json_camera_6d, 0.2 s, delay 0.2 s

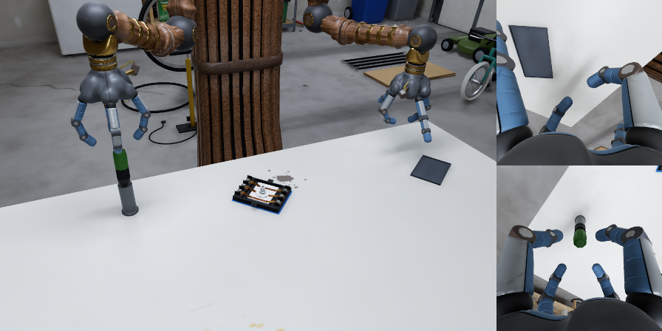R -341 -74 1003, -4 85 52, 37 50 -78, 90, tips 0 -54 179, 55 0 179, 0 55 179, -55 0 179. L 524 -147 1341, -1 83 56, -98 12 -19, 46, tips 0 33 163, 146 0 158, 0 -33 163, -146 0 157. Base. Camera 745, 1 -83 -56
{"right": {"position": [-0.341, -0.074, 1.003], "rotation": [0.927, -0.165, 0.337, 0.373, 0.499, -0.782], "gripper": 0.090, "thumb": [0.000, -0.054, 0.179], "index": [0.055, 0.000, 0.179], "middle": [0.000, 0.055, 0.179], "ring": [-0.055, 0.000, 0.179]}, "left": {"position": [0.524, -0.147, 1.341], "rotation": [0.221, 0.544, -0.809, -0.975, 0.119, -0.186], "gripper": 0.046, "thumb": [0.000, 0.033, 0.163], "index": [0.146, 0.000, 0.158], "middle": [0.000, -0.033, 0.163], "ring": [-0.146, 0.000, 0.157]}, "base": [0.000, 0.000, 0.000]}

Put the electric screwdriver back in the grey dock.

{"done": true}
